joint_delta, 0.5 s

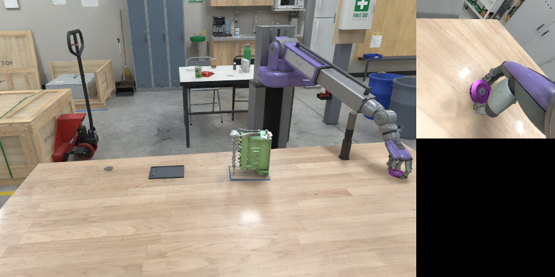R joints -16 74 273 -7 -39 11, 852 238 15, -1 0 -100, 99 16 -1, 53, tips 15 12 122, 24 80 123, 6 80 123, -8 29 68, -16 30 59. Torso joints 679. Base. Camera 1814 -654 659, -90 9 -42, 11 99 -1

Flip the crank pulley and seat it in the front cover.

R500507496500494500485t502522496i499488499m500488498r500500495l500501498
